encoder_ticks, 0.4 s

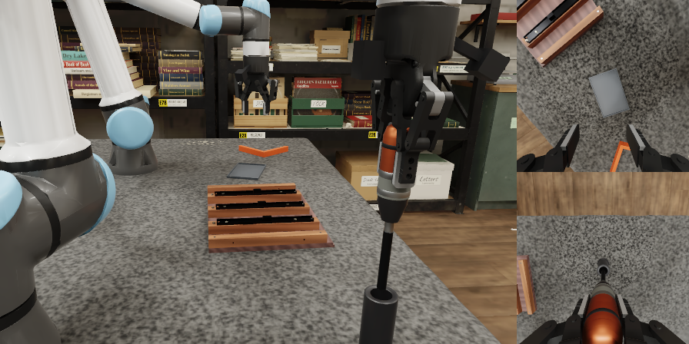R joints -20 -5 107 102 90 -20, 523 -443 266, -1 0 -100, 0 -100 0, 34. L joints -12 -15 124 109 90 43, 441 364 202, 0 -1 -100, -82 57 -1, 63. Camera 337 -841 379, 9 95 -30, 100 -9 1
1823,1988,3266,3204,3071,1822,34,1910,1879,3463,3293,3070,2536,63

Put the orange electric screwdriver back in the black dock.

1824,2019,3349,3319,3072,1823,0,1910,1879,3464,3293,3070,2536,63
